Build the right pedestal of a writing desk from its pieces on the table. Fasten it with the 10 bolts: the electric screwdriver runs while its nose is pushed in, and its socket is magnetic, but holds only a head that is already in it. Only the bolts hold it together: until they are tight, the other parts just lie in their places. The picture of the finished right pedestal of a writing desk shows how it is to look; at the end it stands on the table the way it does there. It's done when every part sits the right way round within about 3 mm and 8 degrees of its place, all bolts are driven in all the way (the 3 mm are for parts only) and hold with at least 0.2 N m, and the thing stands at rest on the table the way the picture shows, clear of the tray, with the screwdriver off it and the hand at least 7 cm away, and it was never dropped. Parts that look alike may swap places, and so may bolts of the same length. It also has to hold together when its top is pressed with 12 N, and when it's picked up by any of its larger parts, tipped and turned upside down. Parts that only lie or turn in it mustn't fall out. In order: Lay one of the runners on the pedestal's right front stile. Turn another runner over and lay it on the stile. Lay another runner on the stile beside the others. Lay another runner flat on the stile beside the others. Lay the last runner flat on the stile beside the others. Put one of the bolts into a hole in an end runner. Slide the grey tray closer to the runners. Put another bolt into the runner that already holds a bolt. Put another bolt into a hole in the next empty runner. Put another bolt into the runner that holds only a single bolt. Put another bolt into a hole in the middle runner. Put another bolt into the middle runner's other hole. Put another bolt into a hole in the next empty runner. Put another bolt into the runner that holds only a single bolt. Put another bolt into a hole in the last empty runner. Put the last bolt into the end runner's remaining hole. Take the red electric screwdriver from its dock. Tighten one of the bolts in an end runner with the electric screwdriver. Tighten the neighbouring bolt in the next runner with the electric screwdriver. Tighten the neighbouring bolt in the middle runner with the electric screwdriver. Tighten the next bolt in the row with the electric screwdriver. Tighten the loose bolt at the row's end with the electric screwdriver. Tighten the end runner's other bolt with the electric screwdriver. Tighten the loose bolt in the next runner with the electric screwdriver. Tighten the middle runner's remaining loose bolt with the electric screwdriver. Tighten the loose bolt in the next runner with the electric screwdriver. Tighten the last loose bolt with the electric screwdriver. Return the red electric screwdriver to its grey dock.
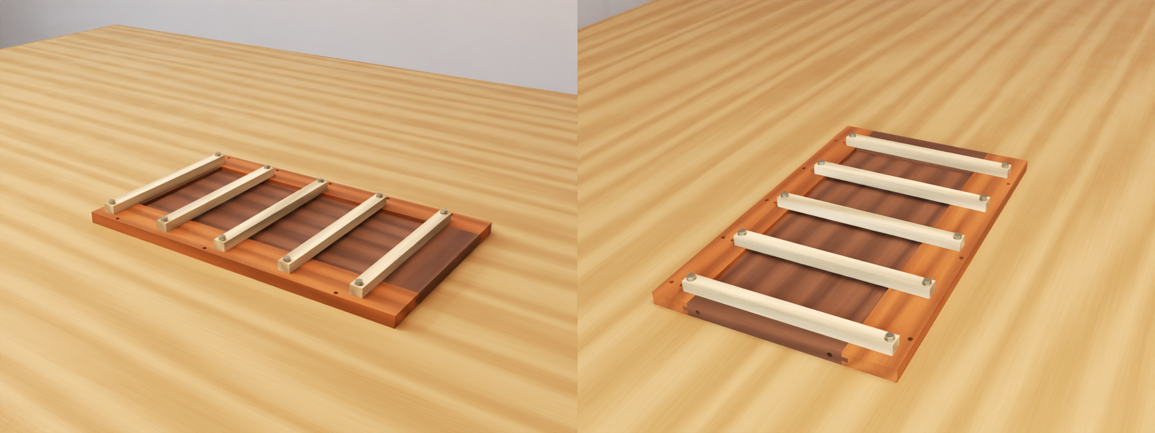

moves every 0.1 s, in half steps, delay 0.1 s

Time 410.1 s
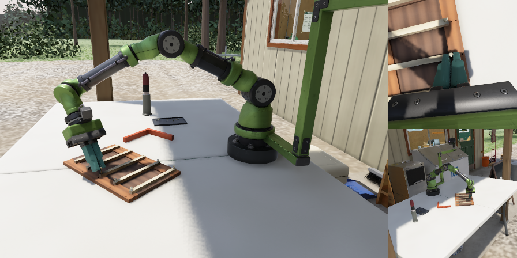C519 R438589418540585467435501424006e485507451

hold
R500502500
R500502500
R500504500
R500504500
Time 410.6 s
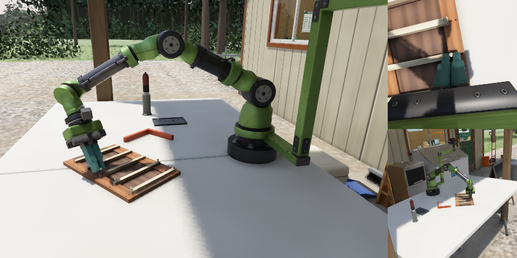C519 R438590418540586467435501424006e485508451

R500504500
R500504500
hold
hold
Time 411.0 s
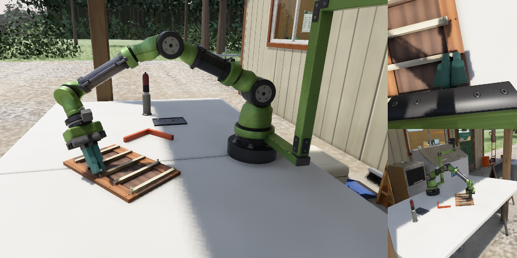C519 R438591418540585467435501424006e484508451

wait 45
R500500500500500500514
R500500500500500500507
hold
hold
hold
hold
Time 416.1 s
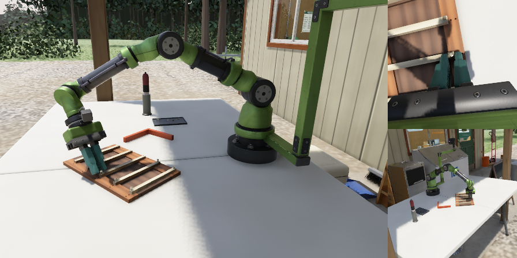C519 R438591418540586467435501424020e484508451

R500498500
R500494502
R500490502
R500480502
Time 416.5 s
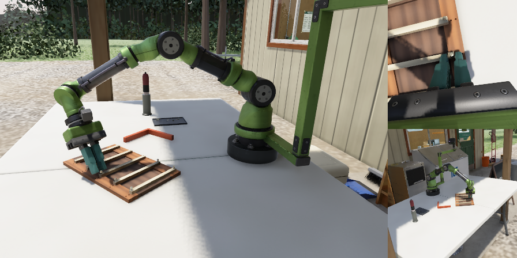C519 R438591418540586467435501424013e484508451

R500474508500506498497
R501474525505520495500
R501478545510534492507
R503486566514550489500
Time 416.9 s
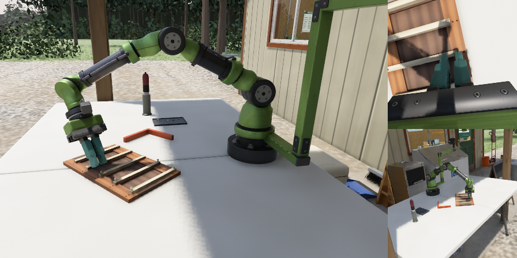C519 R438586421539585465430503429013e486505453

R504494584517564485500
R502500592518572481500
R501502596516574479500
R501504598515574476500
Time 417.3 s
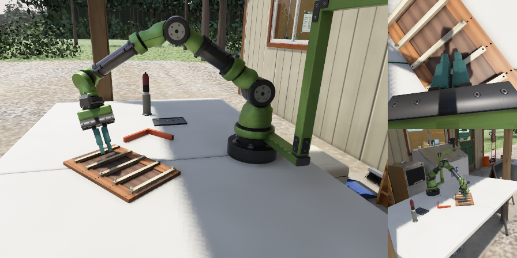C519 R439584437531586460407518467010e489498458

R503504596513574476500
R510504594511574476500
R514502595509574473500
R518502593508574471500
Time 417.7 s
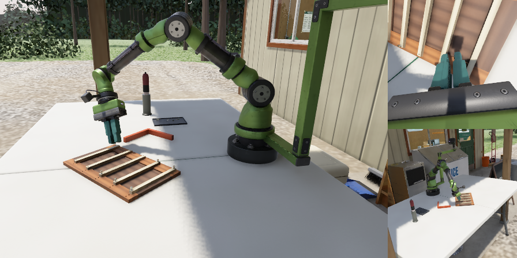C519 R440585458522586453409536522010e491495465

R521502590506574471500
R519502587504572470500
R518502585502572468500
R520502584500572467500
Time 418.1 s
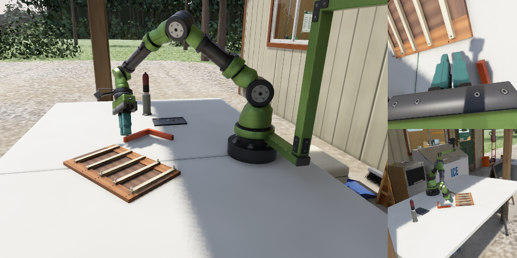C519 R444585477513584447444550566010e491495471

R524502584499572465500
R528502585495570464500
R528502585493570464500
R526502583493570462500
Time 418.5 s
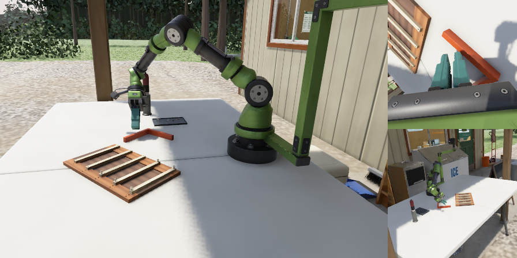C519 R449585496504581441500559581010e490499479

R526502583491568462500
R528502583487566461500
R532500584486566458500
R536500585486566458500
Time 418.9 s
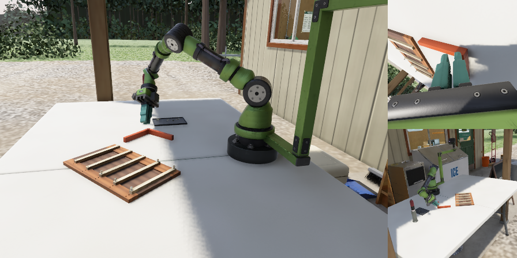C519 R455586514495577436555556562010e489505490

R541502583484564456500
R543504580482562456500
R544504578480560455500
R542506578478558455500
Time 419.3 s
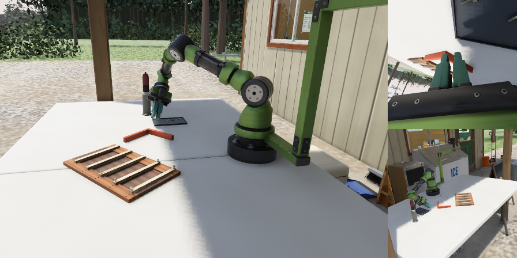C519 R463586532487571431591536521010e491514503

R537510572480554459500
R531512557482544466500
R523512539487530475500
R512510523493516486500
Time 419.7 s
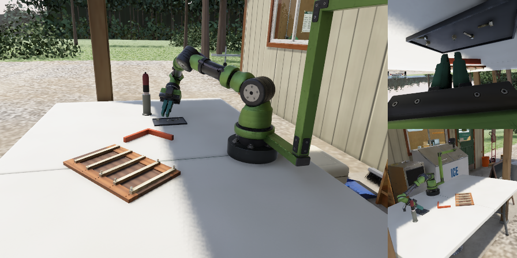C519 R471588547480566427598506479010e498524517

R504508509
R502504502500502500500
hold
R500500500
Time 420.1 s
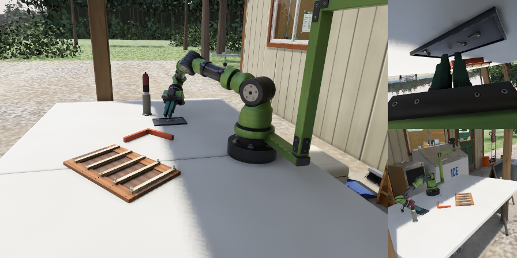C519 R473589550479564426596499472010e500527520

hold
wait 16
R500502500
R500504500
R500506500
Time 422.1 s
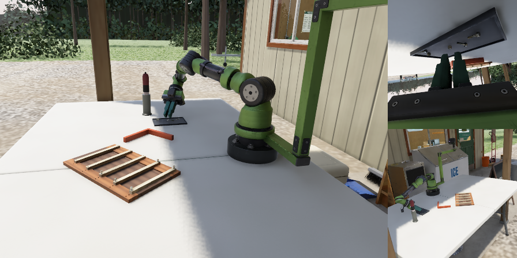C519 R473590550479564427596500472010e500527520

R500506500
R500508500
R500510500
R500510500
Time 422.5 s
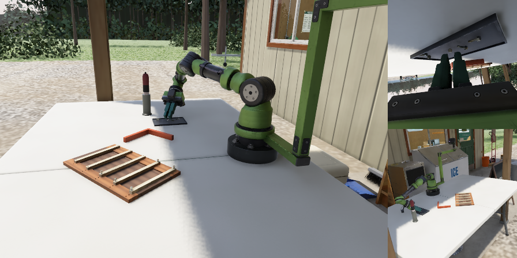C519 R473591550479565427596500472010e500528520

R500508500
R500508500
R500508500500500500490
R500506500
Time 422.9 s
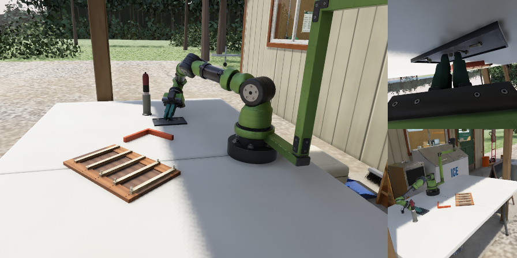C519 R473593550479564427596500472010e500529520

R500500500
hold
hold
hold
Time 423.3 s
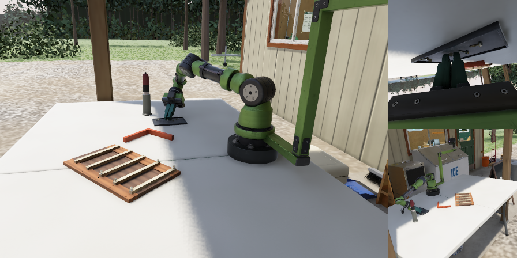C519 R473593550479564427596500472006e500530521

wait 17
R500496500
R500492498
R501482496502498502500
R498476489503494507500
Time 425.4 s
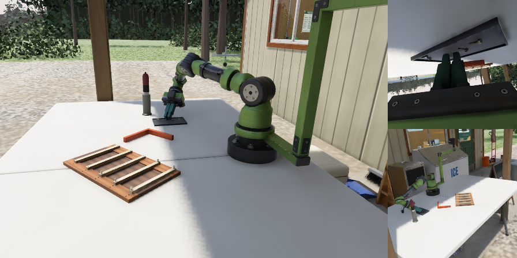C519 R473592550479565427596500472006e500529520

R493474472507486516500
R487478453511476527500
R481484431517464538500
R475492411523452547500
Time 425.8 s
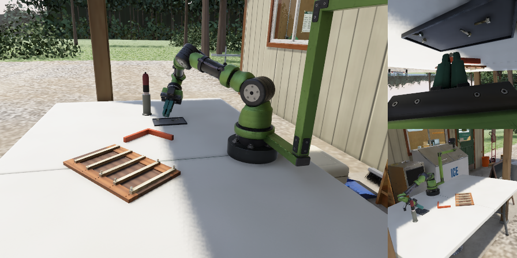C519 R471587542478566428598516485006e497521514

R470496402524448554500
R469496400524446554500
R473496401526444552500
R479498402526444552500
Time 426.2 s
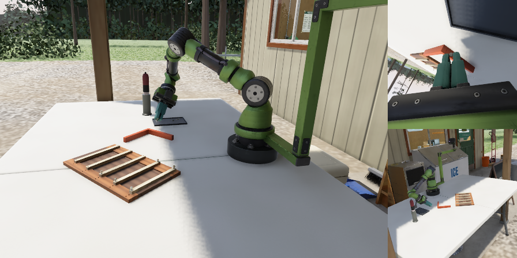C519 R465586521478570432581551527006e491507497

R486500405524444552500
R494500407525442550500
R496498409525442548500
R496498409525440548500
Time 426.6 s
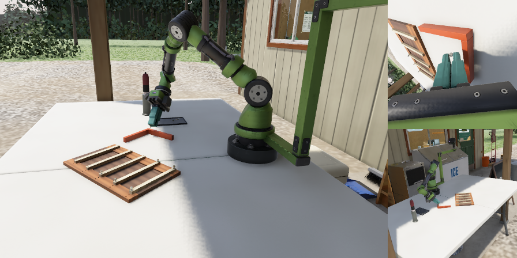C519 R462586501478575437538566565006e493495481

R497498410526440546500
R501498411526440546500
R505498415526438546500
R506498420524438543500
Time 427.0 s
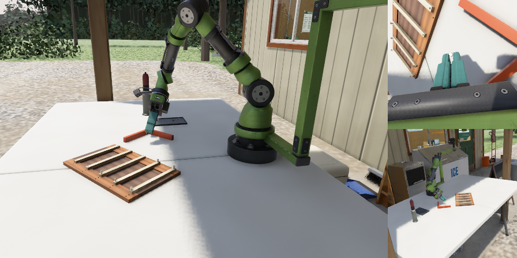C519 R462585481478579442482555582006e501485470

R510500420524438542500
R512500421524436542500
R512500421525436540500
R511500425523440537500
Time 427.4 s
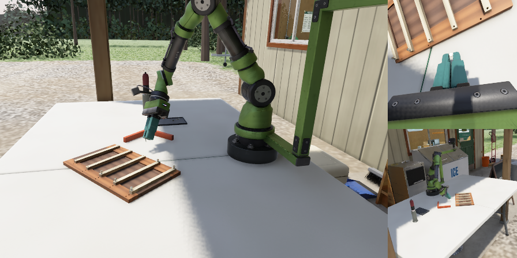C519 R464585464479582447432526568006e510477463

R508504438518450530500
R505508454514462523500
R504510470509476514500
R503508484
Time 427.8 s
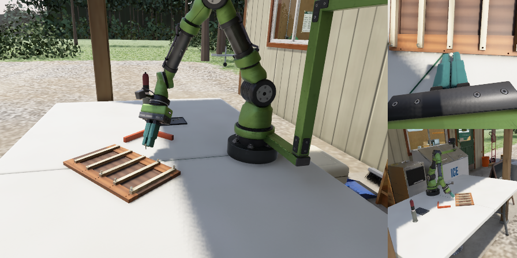C519 R466586452479585451410502543006e516474459

R501506494500496502500
R500502500500498500500
hold
hold
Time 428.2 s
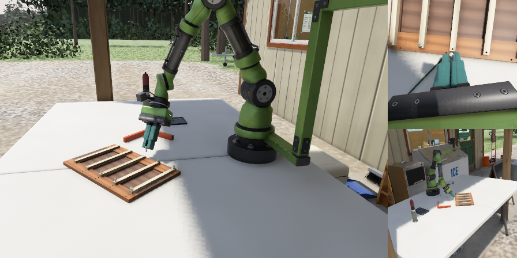C519 R466587451479585451408500540006e516474458

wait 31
R500502498
R497502493
R492504488500502500500
R491504486
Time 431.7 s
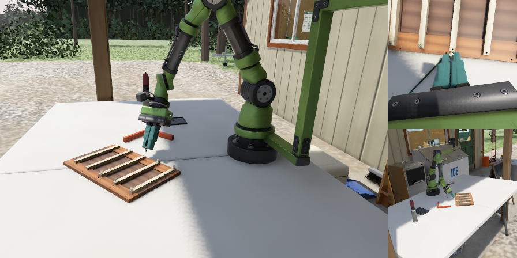C519 R466587450479585451408501540006e516474458

R492504488
R495504493
R498504498
hold
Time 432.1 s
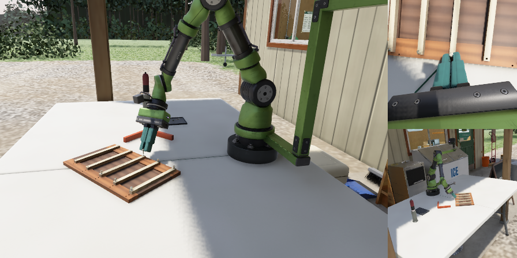C519 R464588448479585452409501541006e515475457

hold
hold
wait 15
R500502500502498500500
R500502500504498499500
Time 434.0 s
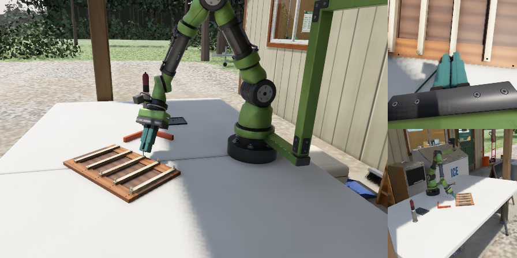C519 R464589448479585452409500541006e515475457

R500502500
R500502500
hold
R500504500
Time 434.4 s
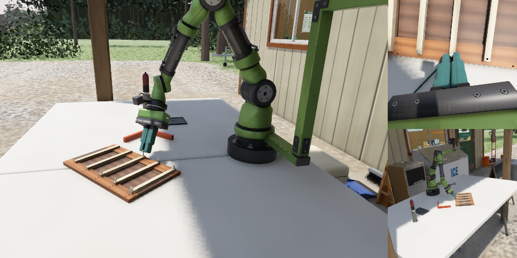C519 R464589448480586453408500540006e515475456

hold
R500502500
R500502500
R500504500
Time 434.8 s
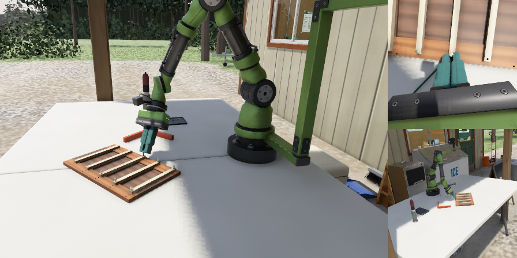C519 R464590448480586453408500540006e514475456

R500504500
R500504500
R500504500
hold
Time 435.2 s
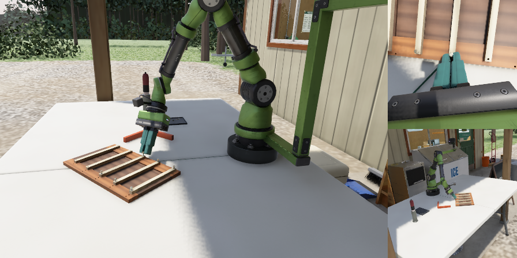C519 R464591448480586453408500540006e513476456

hold
R500500500
hold
Re503496517
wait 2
